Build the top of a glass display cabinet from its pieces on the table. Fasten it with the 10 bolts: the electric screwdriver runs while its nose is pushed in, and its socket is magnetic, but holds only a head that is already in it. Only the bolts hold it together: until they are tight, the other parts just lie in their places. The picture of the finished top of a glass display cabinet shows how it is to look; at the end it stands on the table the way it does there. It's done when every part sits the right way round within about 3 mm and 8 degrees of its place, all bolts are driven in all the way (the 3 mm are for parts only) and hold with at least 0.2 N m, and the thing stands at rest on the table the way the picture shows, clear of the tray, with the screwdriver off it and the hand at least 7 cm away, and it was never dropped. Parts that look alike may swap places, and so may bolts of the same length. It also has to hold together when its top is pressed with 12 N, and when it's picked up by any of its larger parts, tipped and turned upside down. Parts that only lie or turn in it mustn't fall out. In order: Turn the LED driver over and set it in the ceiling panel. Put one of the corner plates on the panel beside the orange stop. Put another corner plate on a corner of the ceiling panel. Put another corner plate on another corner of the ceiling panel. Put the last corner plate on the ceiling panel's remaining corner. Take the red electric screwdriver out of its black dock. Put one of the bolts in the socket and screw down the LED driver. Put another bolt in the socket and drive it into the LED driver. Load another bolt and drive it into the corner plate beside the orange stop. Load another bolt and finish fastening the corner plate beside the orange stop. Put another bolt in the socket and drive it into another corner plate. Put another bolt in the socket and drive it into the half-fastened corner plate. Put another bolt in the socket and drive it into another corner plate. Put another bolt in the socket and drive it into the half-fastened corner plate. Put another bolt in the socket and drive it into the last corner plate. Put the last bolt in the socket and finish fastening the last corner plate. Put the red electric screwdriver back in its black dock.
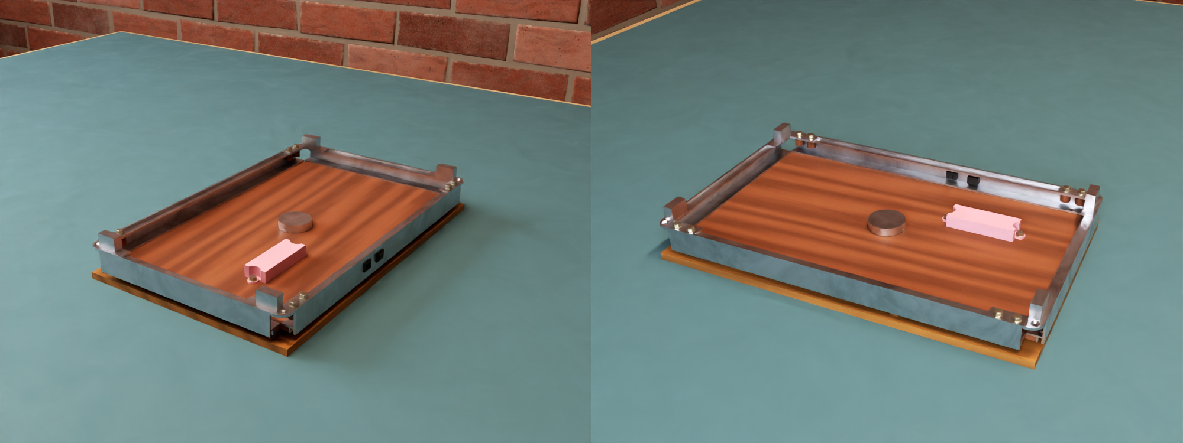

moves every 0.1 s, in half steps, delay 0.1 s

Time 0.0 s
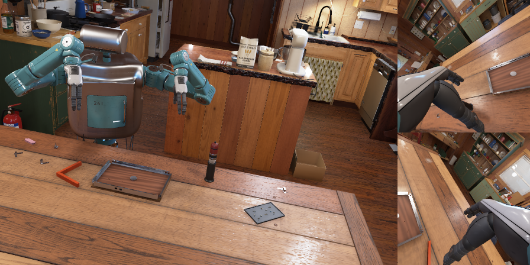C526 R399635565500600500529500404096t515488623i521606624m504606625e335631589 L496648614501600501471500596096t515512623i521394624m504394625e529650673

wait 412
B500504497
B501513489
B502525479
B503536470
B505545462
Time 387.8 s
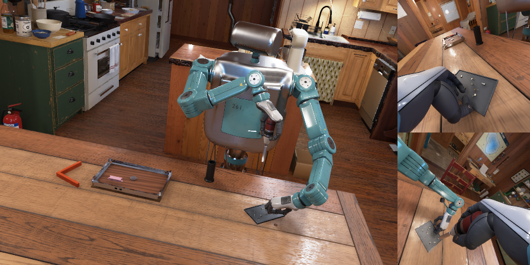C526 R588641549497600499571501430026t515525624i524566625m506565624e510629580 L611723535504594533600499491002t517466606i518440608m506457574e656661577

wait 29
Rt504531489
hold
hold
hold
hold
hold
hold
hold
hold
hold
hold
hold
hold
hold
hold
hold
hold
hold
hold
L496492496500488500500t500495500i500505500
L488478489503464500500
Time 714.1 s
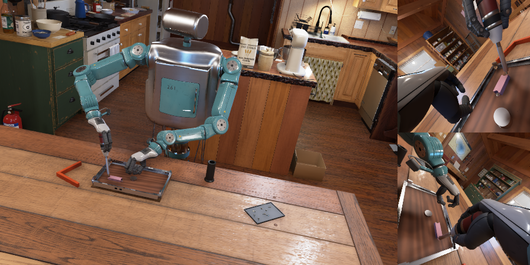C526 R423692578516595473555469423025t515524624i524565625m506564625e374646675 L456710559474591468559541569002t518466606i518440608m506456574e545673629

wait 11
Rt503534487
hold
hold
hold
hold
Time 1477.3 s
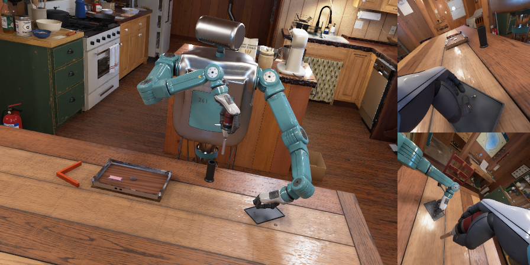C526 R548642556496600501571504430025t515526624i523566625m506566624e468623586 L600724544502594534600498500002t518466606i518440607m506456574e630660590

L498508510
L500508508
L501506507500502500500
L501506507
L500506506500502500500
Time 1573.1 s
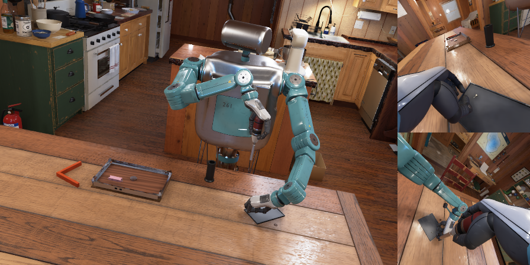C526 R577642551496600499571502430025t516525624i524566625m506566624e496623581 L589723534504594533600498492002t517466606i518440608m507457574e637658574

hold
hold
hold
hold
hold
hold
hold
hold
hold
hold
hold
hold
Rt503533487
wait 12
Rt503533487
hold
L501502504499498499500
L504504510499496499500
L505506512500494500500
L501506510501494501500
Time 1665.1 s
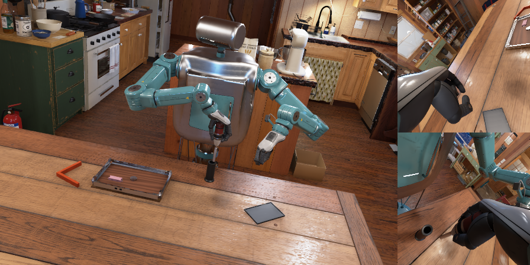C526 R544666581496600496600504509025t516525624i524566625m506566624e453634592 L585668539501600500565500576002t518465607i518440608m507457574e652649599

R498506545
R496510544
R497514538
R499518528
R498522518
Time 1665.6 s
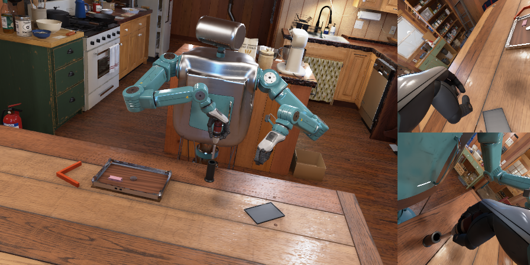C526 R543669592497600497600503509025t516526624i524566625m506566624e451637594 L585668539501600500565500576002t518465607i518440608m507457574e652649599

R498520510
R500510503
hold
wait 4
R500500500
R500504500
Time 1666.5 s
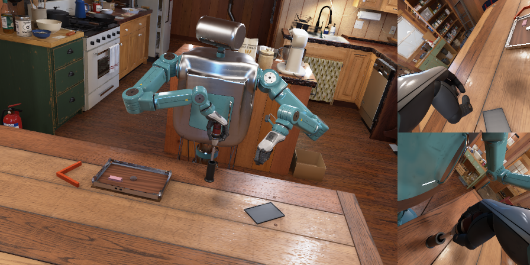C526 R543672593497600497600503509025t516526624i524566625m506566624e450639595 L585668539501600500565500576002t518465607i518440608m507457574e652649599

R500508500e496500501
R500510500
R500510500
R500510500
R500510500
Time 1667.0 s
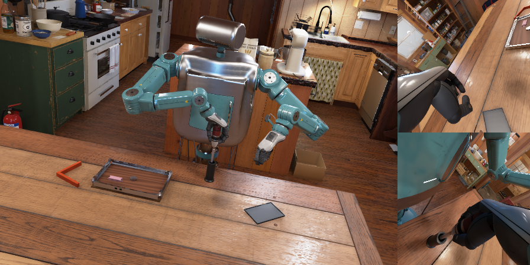C526 R543675593497600497600503509025t516526624i524566625m506566624e450640596 L585668539501600500565500576002t518465607i518440608m507457574e652649599

R500510500
R500510500
R499512499
R499512499
R500510500
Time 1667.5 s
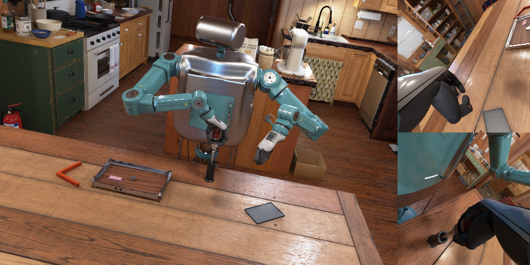C526 R543678593497600497600503509025t516526624i524566625m506566624e450642596 L585668539501600500565500576002t518465607i518440608m507457574e652649599

R500508500
R500506500
hold
hold
hold
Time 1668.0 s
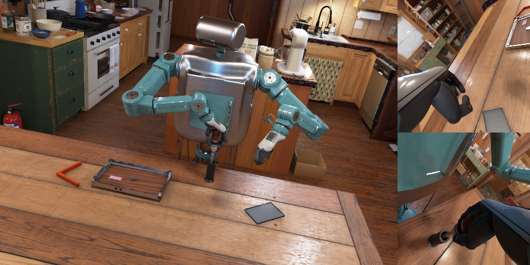C526 R543680593497600497600503509025t516526624i524566625m506566624e449643597 L585668539501600500565500576002t518465607i518440608m507457574e652649599

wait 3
R500508500
R499524501
R499536501
R500540503
R501538501
R501536501
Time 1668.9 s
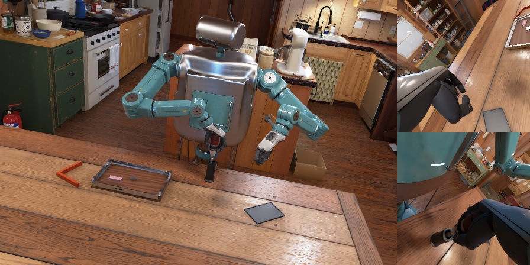C526 R543688593497600497600503509025t516526624i524566625m506566624e449648600 L585668539501600500565500576002t518465607i518440608m507457574e652649599

R501524501
R501510501
hold
R500498500
hold
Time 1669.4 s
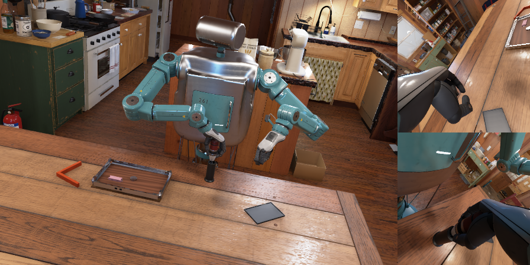C526 R543693594497600497600503509025t516526624i524566625m506566624e449649601 L585668539501600500565500576002t518465607i518440608m507457574e652649599

hold
R500500500
R501502499
R501506499
R500506500
R497504500
hold
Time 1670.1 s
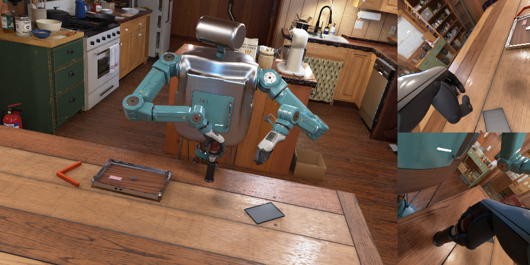C526 R543694593497600497600503509025t516526624i524566625m506566624e449650601 L585668539501600500565500576002t518465607i518440608m507457574e652649599

R500500500
R500502500
R500502500
R500502500
hold
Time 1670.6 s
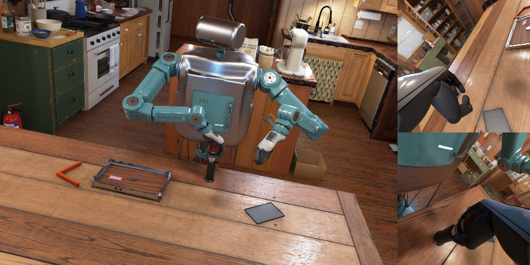C526 R543695593497600497600503509025t516526624i524566625m506566624e449650601 L585668539501600500565500576002t518465607i518440608m507457574e652649599

R500498500
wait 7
R500500500
R500502500
R500504500
hold
R500502500
R500500500
R501498501
hold
R501496499
R500496497
R499496499
R499500501
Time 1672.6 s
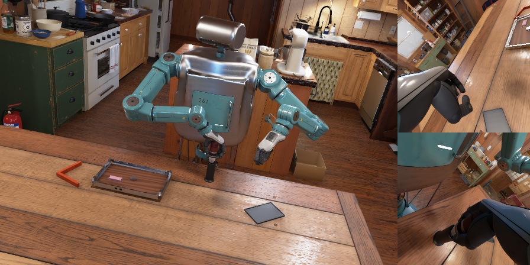C526 R543695593497600497600503509025t516526624i524566625m506566624e449650601 L585668539501600500565500576002t518465607i518440608m507457574e652649599

R500502503i498486495
R501504501
R500504500
hold
R499502501i497486496
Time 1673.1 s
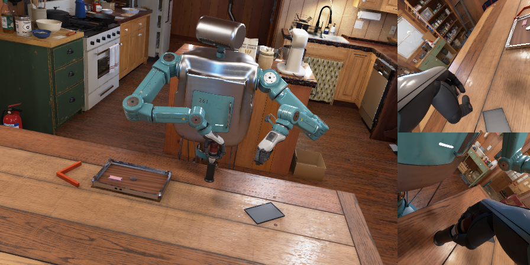C526 R543696593497600497600503509025t516526624i524566625m506566624e449651602 L585668539501600500565500576002t518465607i518440608m507457574e652649599

R500504500
hold
R499502501499500499500
R499502501i499486496
R500502500
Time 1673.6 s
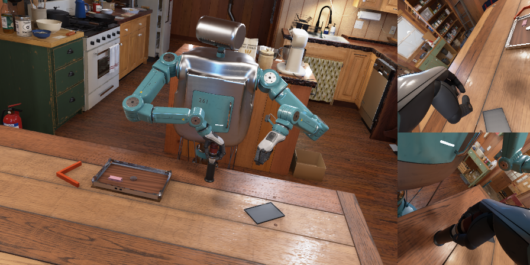C526 R543697593498600496600502509025t515526624i522566625m506566624e449651602 L585668539501600500565500576002t518465607i518440608m507457574e652649599

R500504500t502533488
hold
R500502500500500497500
R500502500
R499502501t502533487
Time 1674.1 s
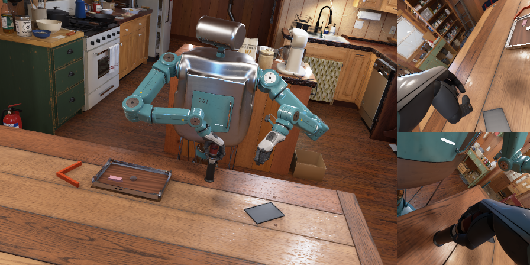C526 R543697593499600496600501509025t515526624i523566625m506566624e449652603 L585668539501600500565500576002t518465607i518440608m507457574e652649599

R500502500
R500504500
hold
hold
hold
R500502500
Rt503533487
R500498500
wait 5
R500500500t502522493i498491497m500491496
Rt500505499i500498499m500498499
Rt500499500i500501500m500501500
Rt500499500i500501500m500501500
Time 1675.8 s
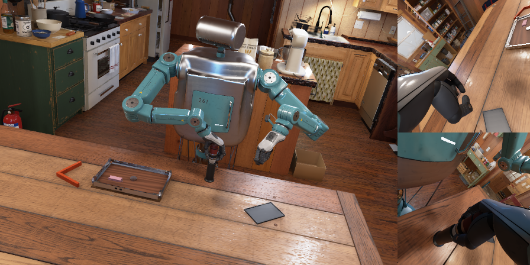C526 R543697593499600496600501509027t515525624i523567625m506567624e449652603 L585668539501600500565500576002t518465607i518440608m507457574e652649599

Rt500499500i500502500m500502500
Rt500499500i500502500m500502500
Rt500493499i500507500m500507500
Rt500488499i500512500m500513500
Rt500488500i500512501m500512501
Rt500494500i500507500m500507501
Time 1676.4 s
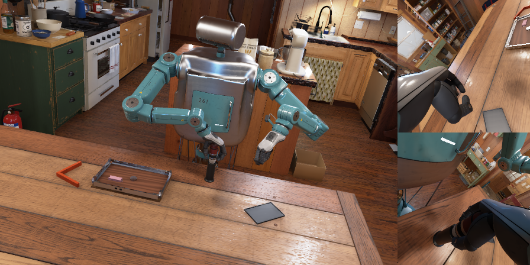C526 R543697593499600496600501509043t515517624i523575625m506575624e449652603 L585668539501600500565500576002t518465607i518440608m507457574e652649599

hold
hold
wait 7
R500492500t500497500i500504500m500504500
R500470500t500491500i500510500m500510500
R501448501t500489500i500512500m500512500
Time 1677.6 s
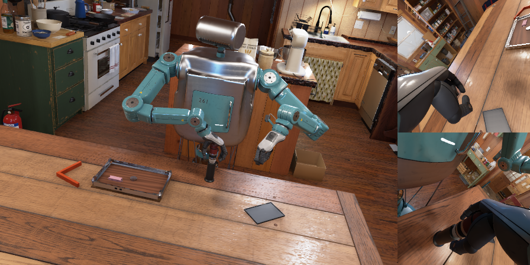C526 R543697593499600497600501509057t515510624i524582625m506583625e449652602 L585668539501600500565500576002t518465607i518440608m507457574e652649599

R501434501m500508500
R500426500
R500424497
R499428493
R501438486503500500500
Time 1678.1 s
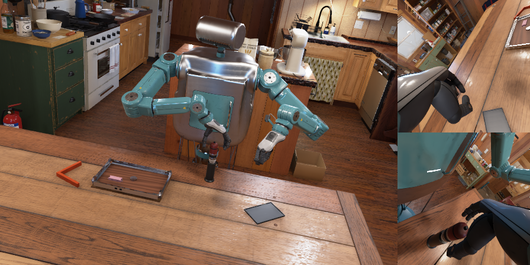C526 R543680593499600496600501509079t515500624i524594625m506594625e449644598 L585668539501600500565500576002t518465607i518440608m507457574e652649599

R501450477
R504464469504500499500
R503478470
R502490482
R500498494
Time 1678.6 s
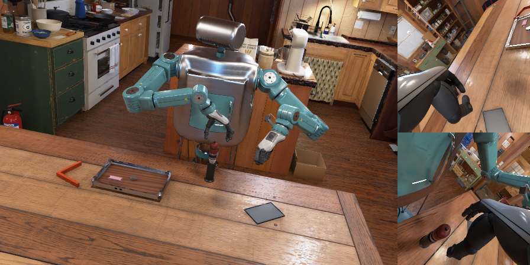C526 R544668587500600499600500509080t515499624i524594625m506594625e451637594 L585668539501600500565500576002t518465607i518440608m507457574e652649599

hold
hold
R500500500501500499500
hold
R500500500500500500500
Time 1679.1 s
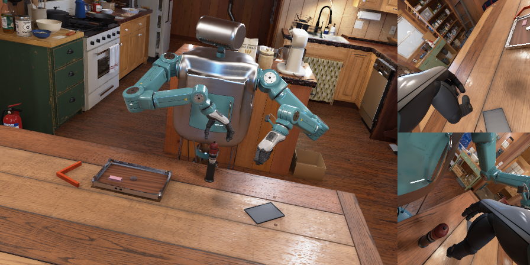C526 R544667586500600500600500509080t515499624i524594625m506594625e451637594 L585668539501600500565500576002t518465607i518440608m507457574e652649599

hold
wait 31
Lt499505500i499495499
Lt499510500i499490499
Lt499515501i498485500
Lt498517503i498483504
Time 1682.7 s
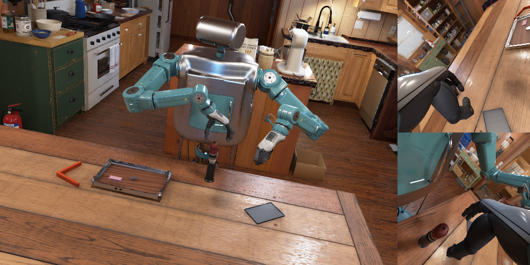C526 R544668586500600499600500509080t515499624i524594625m506594625e451637594 L585668539501600500565500576016t517475607i517431607m507457574e652649599

Lt497515509i498485509
hold
Lt498505505
hold
Lt500501500
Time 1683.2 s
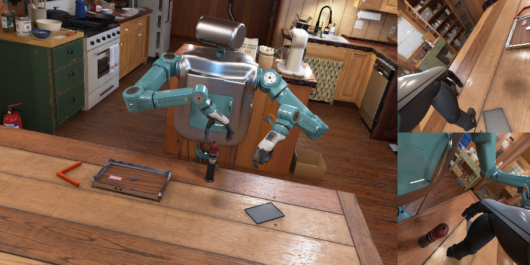C526 R544668586500600499600500509080t515499624i524594625m506594625e451637594 L585668539501600500565500576039t514490616i515416616m507457574e652649599

Lt501501500
hold
Lt501500500
hold
hold
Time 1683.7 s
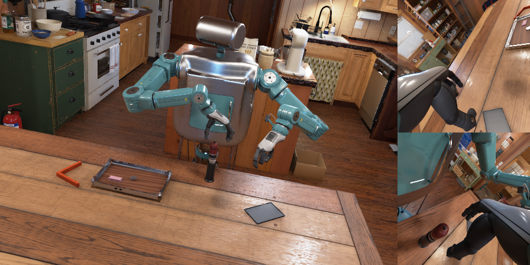C526 R544668586500600499600500509080t515499624i524594625m506594625e451637594 L585668539501600500565500576039t515491616i515416616m507457574e652649599

hold
hold
hold
hold
hold
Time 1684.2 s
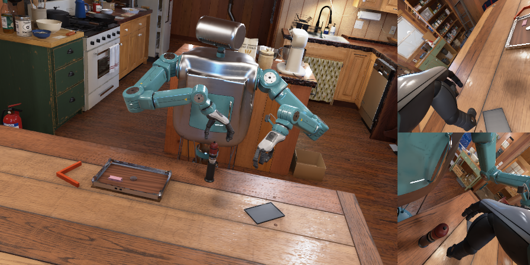C526 R544668586500600499600500509080t515499624i524594625m506594625e451637594 L585668539501600500565500576039t515490616i515416616m507457574e652649599

done
